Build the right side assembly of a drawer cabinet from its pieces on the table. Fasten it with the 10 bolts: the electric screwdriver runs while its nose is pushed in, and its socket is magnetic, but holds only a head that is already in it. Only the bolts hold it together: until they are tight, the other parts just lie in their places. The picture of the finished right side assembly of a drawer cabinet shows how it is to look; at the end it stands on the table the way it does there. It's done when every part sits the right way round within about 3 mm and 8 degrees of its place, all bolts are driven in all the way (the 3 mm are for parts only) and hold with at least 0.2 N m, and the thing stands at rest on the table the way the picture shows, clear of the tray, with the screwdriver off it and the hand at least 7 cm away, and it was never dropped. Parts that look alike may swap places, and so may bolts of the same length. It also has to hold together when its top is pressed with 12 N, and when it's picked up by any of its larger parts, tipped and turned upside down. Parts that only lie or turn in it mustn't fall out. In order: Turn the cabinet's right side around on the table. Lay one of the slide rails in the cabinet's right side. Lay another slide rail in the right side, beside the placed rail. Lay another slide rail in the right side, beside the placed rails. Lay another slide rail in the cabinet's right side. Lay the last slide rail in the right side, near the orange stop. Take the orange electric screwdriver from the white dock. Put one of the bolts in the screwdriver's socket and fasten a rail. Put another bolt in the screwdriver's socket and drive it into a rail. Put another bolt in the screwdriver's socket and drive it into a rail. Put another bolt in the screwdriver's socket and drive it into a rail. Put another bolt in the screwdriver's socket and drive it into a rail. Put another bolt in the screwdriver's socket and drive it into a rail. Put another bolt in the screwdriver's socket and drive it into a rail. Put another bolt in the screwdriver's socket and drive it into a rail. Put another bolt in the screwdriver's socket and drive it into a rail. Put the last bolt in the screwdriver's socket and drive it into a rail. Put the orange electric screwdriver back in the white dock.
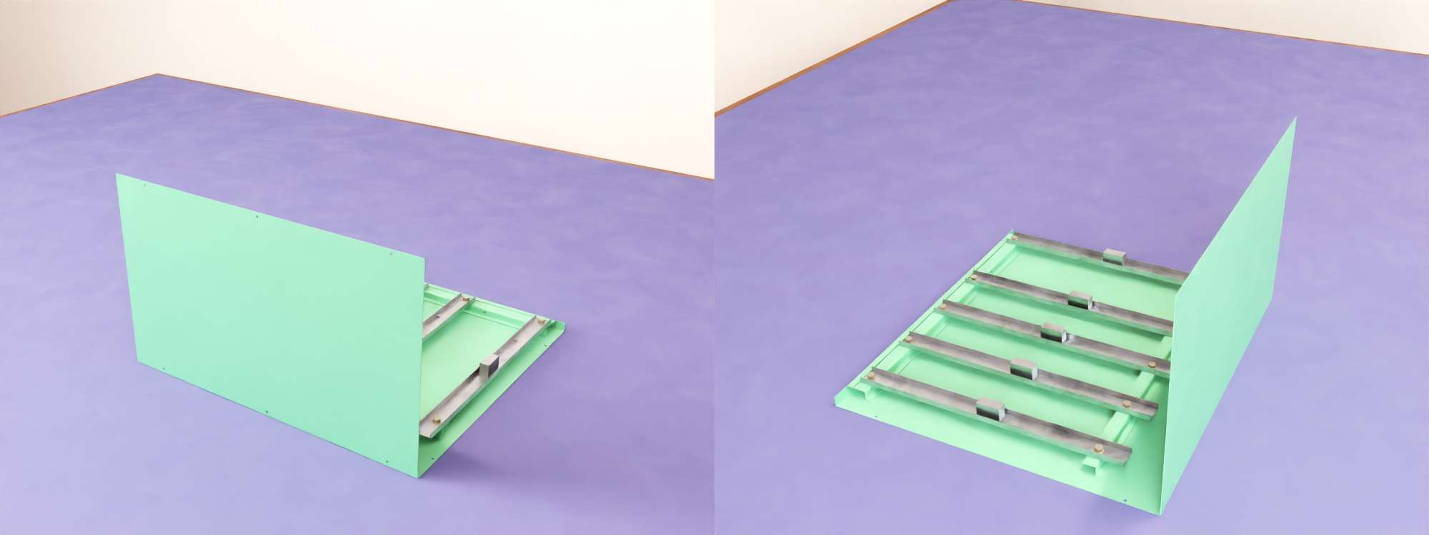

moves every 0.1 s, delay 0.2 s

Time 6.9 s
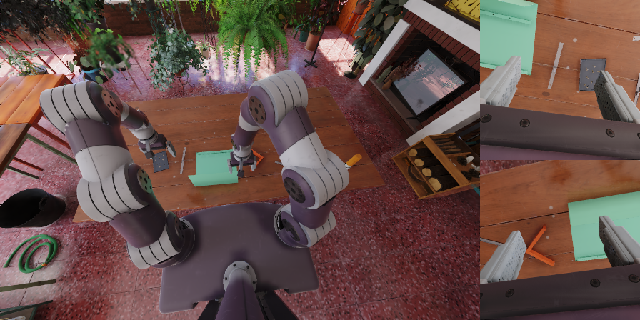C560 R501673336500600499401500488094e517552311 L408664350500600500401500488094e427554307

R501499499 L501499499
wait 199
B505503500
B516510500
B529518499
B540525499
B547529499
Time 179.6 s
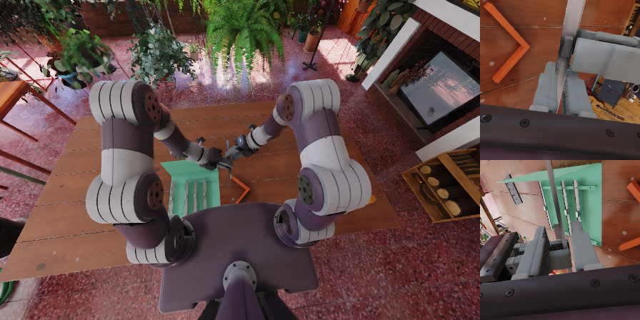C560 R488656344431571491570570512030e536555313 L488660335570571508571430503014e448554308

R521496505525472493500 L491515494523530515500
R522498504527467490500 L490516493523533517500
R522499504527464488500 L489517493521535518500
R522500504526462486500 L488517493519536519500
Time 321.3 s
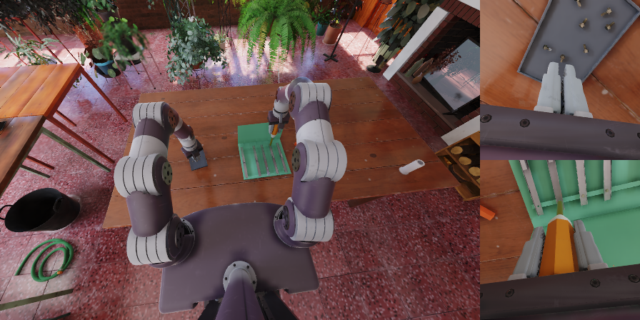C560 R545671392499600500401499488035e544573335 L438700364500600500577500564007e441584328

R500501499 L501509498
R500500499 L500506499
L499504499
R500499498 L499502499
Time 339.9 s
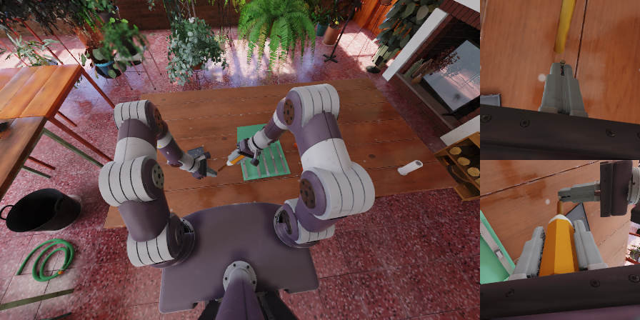C560 R490663343436576492424435491035e535559313 L466692338556582506512499401002e436576322

R497502495
R497502498 L500499499
R498502499
R499501498
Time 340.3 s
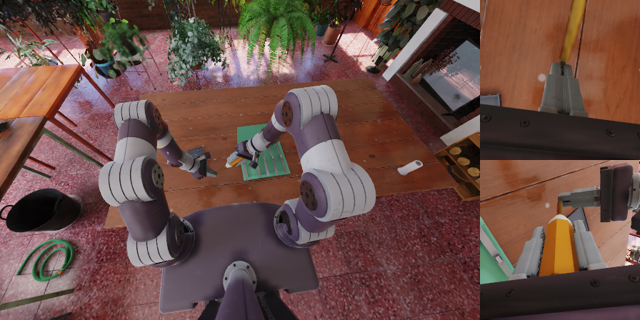C560 R489665341436576493424435491035e534560313 L466692338556582506512499401002e436576322

R498501498
R498501498
R497502498 L501498499
hold
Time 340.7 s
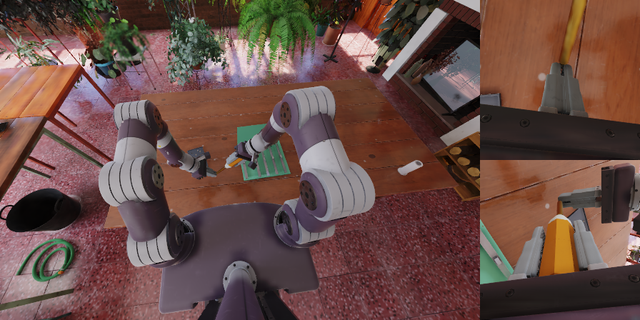C560 R488665341436576493424436491035e533560313 L466692338556583506512499401002e436576322

R498501499
R498501499
hold
R499500498
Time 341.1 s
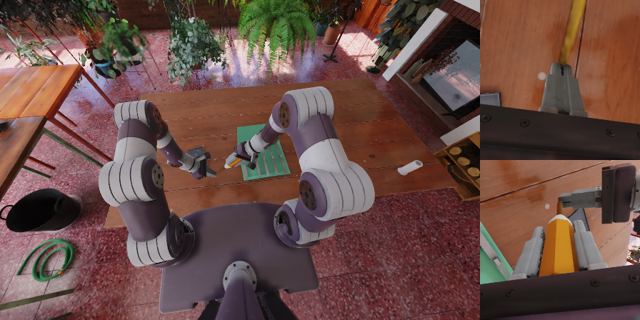C560 R488666341436577492424436491035e533560313 L466692338556583506512499401001e436576322

R500499498
R500498498
R501498499
R501498499
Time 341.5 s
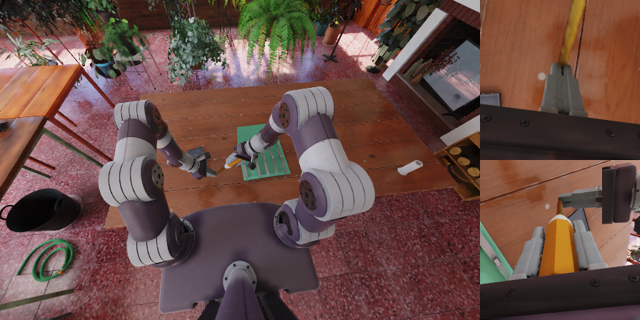C560 R488666341436577493424436491035e533560313 L466692338556583506512499401001e436576322

hold
R500498498
hold
hold
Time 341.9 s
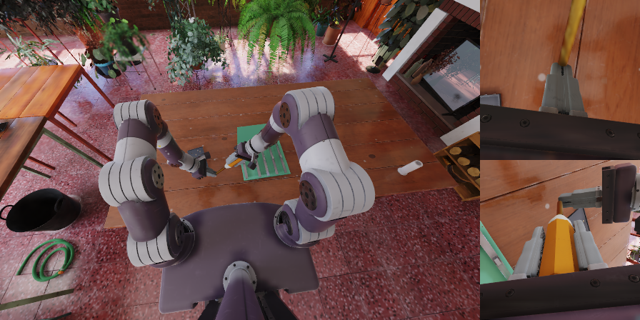C560 R488666341436577493424436491035e533560313 L466692338556582506512499401001e436576322

hold
hold
hold
hold
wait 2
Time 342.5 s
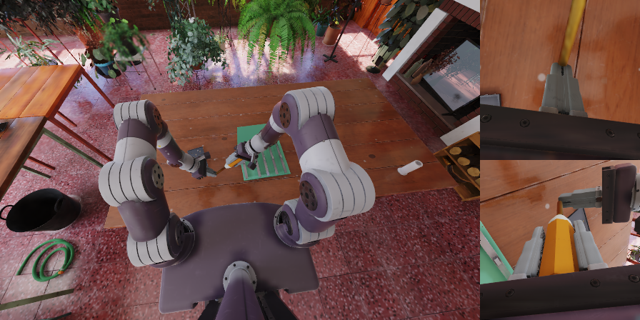C560 R488665341436577493424436491035e533560313 L466692338556582506512499401001e436576322

L501500499500500500514
L501500499500500500509
hold
hold
R504495503500500499500 L496502500502502501500
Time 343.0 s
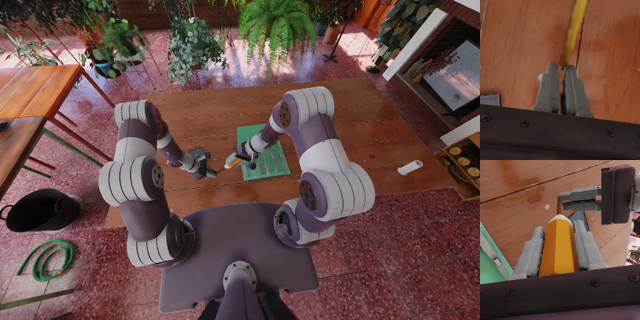C560 R488666340436576492424435491035e533560313 L466692338556582506512499401010e436576322

R510490509500500498500 L490507501504505502500
R513490519501500494500 L485509503507511503500
R513495530502500489500 L484507506512520506500
R511499537502500485500 L483504509516528509540
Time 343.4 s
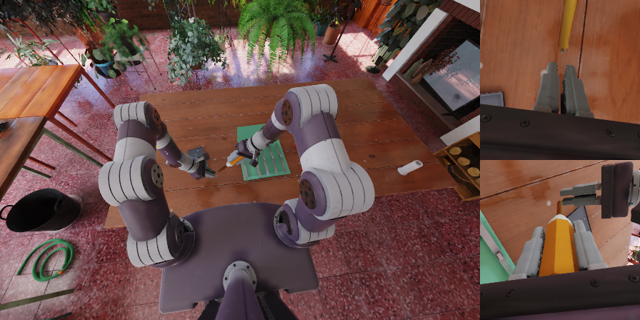C560 R491663345439579492421439491035e534558314 L462694339555583506504505400010e433578322

R510502539502500482500 L481502511518533512540
R510503539503500480500 L481501512518536513540
R510502539504500479500 L482501512516537515520
R509501540504500479500 L483500512514538515500
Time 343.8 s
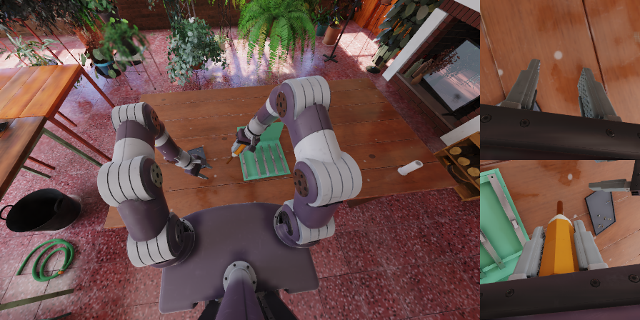C560 R496664360462592494409461489035e530559320 L455696343544590505456526414062e433577321

R509502542504501480500 L484499512513539515500
R509504541504501482500 L484499512511540515500
R508504536503500485500 L484499512508540516500
R506505527503500490500 L484498512506540515500
